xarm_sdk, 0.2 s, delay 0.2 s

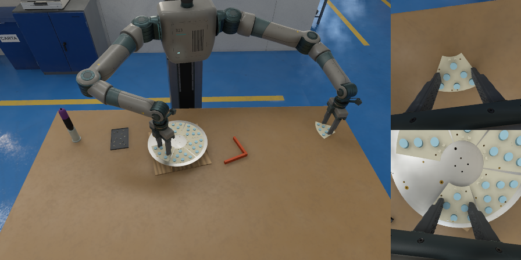R 590 -221 73, 0 -1 -100, 84 54 -1, 57. L 580 693 25, 0 0 -100, 99 -14 0, 70. Base. Camera 1424 -227 1109, -66 13 -74, 20 98 0
right.set_servo_cartesian([590.3, -221.3, 72.6, -179.6, 0.1, 122.8])
right.set_gripper_position(378)
left.set_servo_cartesian([579.9, 692.8, 24.8, 179.8, 0.1, 81.9])
left.set_gripper_position(465)
base.move(0.0, 0.0, 0.0)

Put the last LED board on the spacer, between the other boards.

right.set_servo_cartesian([590.7, -222.3, 67.9, -179.6, 0.1, 122.8])
right.set_gripper_position(346)
left.set_servo_cartesian([578.1, 692.5, 13.2, 179.8, 0.1, 81.9])
base.move(-0.1, -0.1, 0.0)
